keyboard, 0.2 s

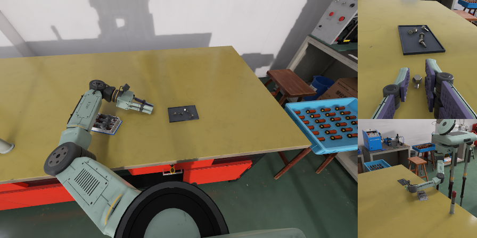R -149 512 496, 92 38 -10, -7 -7 -99, 22. Base. Camera 544, 0 77 63, 100 0 0

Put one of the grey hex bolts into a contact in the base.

> d1 r2 s1 q3 j7
